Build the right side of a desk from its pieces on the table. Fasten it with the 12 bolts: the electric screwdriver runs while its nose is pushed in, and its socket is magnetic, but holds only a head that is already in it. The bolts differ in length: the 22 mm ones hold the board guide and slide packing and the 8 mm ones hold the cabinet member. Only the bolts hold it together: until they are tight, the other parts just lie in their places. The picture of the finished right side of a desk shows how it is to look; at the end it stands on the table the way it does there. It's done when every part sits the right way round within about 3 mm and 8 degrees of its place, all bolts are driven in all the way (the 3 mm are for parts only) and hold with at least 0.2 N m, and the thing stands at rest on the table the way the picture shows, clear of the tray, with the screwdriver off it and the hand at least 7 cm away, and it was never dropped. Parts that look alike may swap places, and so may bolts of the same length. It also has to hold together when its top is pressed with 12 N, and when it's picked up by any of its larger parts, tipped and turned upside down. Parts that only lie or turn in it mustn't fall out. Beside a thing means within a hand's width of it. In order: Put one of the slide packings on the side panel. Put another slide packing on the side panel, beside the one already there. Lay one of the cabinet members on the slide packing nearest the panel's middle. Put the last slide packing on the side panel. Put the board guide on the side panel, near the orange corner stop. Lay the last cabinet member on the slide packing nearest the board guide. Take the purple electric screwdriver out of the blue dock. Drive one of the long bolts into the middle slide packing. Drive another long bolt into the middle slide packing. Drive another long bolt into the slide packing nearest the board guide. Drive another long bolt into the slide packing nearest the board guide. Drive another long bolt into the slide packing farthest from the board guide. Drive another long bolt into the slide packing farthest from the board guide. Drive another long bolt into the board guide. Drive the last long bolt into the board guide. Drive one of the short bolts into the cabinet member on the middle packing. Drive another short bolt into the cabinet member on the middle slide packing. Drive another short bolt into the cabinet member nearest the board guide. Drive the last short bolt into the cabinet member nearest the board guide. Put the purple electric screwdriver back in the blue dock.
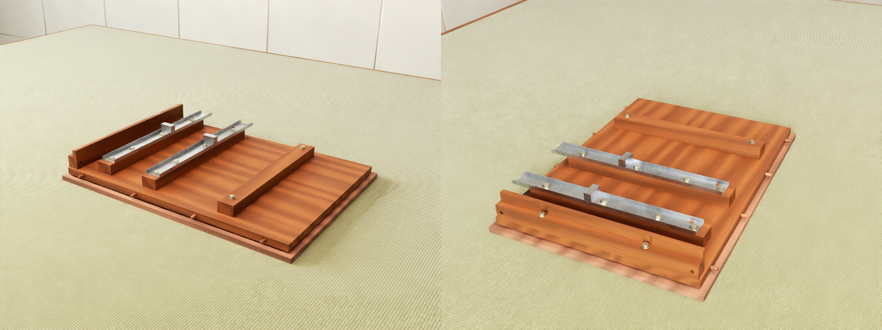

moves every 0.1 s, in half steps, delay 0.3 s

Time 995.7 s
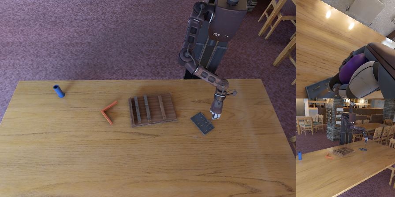C559 R608758375514599496467501406022t513521604i519555604m505557605r492536547l482535543e557700440

hold
hold
hold
hold
hold
hold
hold
hold
hold
hold
hold
Rm500491496
hold
hold
Rm500492497
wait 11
Rt502515496
hold
hold
Rt501515496
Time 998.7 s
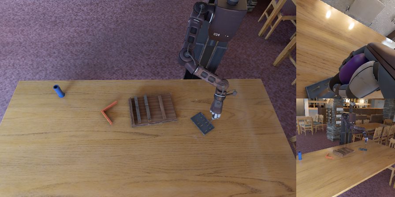C559 R608758375514599496467501406022t513521604i519555604m506557604r492536547l482535543e557700440

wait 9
Rt500515496
R504498502
R506500504
R506502506t501515496
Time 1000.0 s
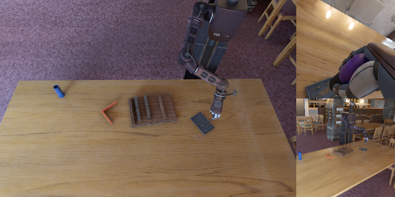C559 R608758375514599496467501406022t513521604i519555604m506557604r492536547l482535543e557700440

R506504504
R506504504
R504504502
R502502502
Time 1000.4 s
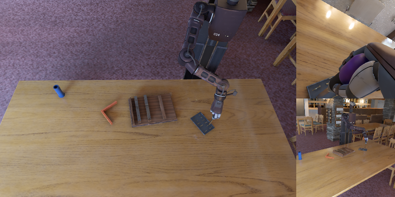C559 R609758375514599496467501406022t513521604i519555604m506557604r492536547l482535543e557700440

R500502502
R502502502
R502502502
R502500502
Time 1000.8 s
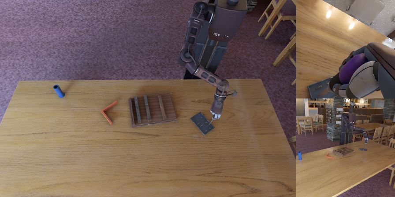C559 R609759375514599496467501406022t513521604i519555604m506557604r492536547l482535543e558701440

R502500502
R500502502
R502502502
R502502502
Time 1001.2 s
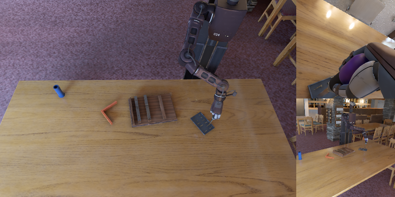C559 R609760375514599496467501406022t513521604i519555604m506557604r492536547l482535543e558701440

R502500502
R502498502
hold
hold
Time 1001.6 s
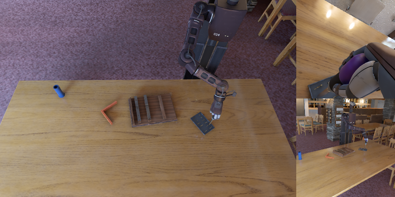C559 R609761375514599496467501406022t513521604i519555604m506557604r492536547l482535543e558702440

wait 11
Rm500491496
hold
hold
hold
hold
hold
hold
hold
hold
R498498500500490500500
R496498496500476500500
R492498492500464500500
R490498494498458500500
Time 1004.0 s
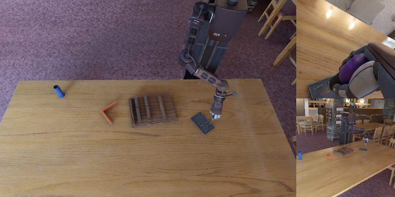C559 R609761375514599497471501404022t513521604i519555604m506557604r492536547l482535543e558702440

R490498494498456500500
R490498492500458500500
R488498492500460500500
R488498492500460500500e486478498
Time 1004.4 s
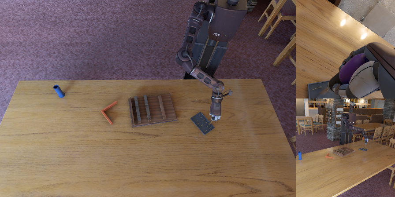C559 R607761374515599500495501400022t513521604i519555604m506557604r492536547l482535543e553700441

R486498492500464500500m499492497
R482498488500468500500i499495499
R482498488500470500500
R480498486500472500500
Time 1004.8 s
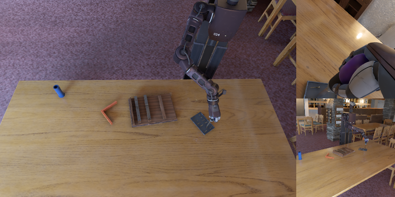C559 R604761372514599505524501403022t514521604i519555604m506557604r492536547l482535543e550696441

R480498486500472500500
R480498490498472500500
R482500490498470500500
R482500488498470502500
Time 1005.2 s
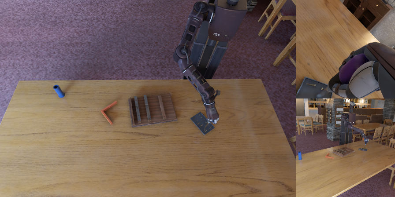C559 R600761369513599507540502408022t514521604i519555605m506557604r492536547l482535543e550695441

R484500486500470502500
R484498486500472502500
R490500484500480500500t500515496
R502500484498488500500
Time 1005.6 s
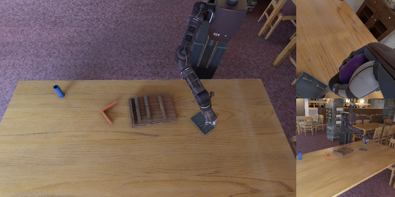C559 R596761367511599510559501419022t514521604i519555605m506557604r492536547l482535543e553698441

R510498488t499515496
R508498494
hold
hold
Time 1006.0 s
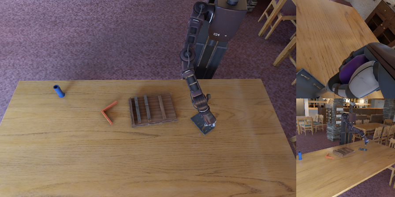C559 R596761364511599511565501424022t514521604i519555605m506557604r492536547l482535543e560699439

hold
hold
Rt498515496
hold
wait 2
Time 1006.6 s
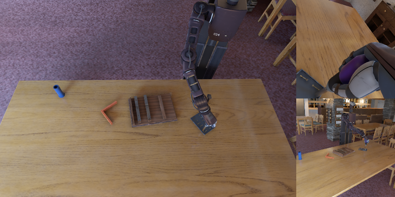C559 R596761364511599510565501424022t514521604i519555605m506557604r491536547l482535543e560699438

hold
hold
hold
hold
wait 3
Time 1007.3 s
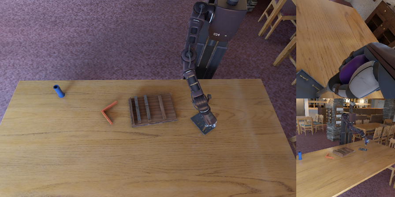C559 R596761364511599510565501424022t513521604i519555605m506557604r491536547l482535543e560699438

hold
hold
hold
Rt498515496
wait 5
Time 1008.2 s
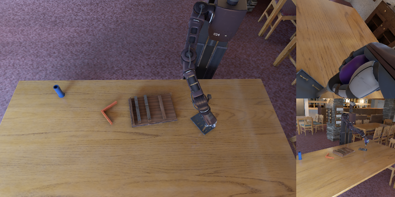C559 R596761364511599510565501424022t513521604i519555605m506557604r491536547l482535543e560699438

hold
hold
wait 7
R500500498
R500500496
